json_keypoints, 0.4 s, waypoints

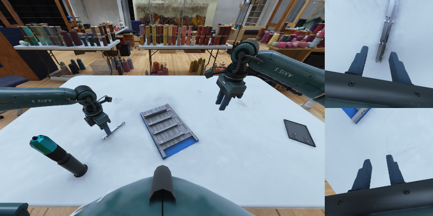R 470 -250 182, -1 0 -100, 100 0 -1, 30. L 443 286 42, 0 0 -100, -59 -81 0, 42. Base. Head 0 42. Camera 113 0 484, 74 0 -67, 0 -100 0
{"right": {"points": [471.1, -249.7, 301.9, 445.2, -250.2, 182.2, 494.7, -250.1, 181.7]}, "left": {"points": [442.9, 286.6, 161.5, 424.7, 261.4, 41.6, 460.8, 311.3, 41.5]}, "base": [0.0, 0.0, 0.000], "head": [0.001, 0.732]}

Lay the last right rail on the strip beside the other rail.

{"right": {"points": [471.1, -249.6, 302.2, 445.1, -250.1, 182.4, 494.7, -250.0, 181.9]}, "left": {"points": [430.2, 286.9, 134.2, 411.8, 261.5, 14.3, 447.8, 311.5, 14.0]}}
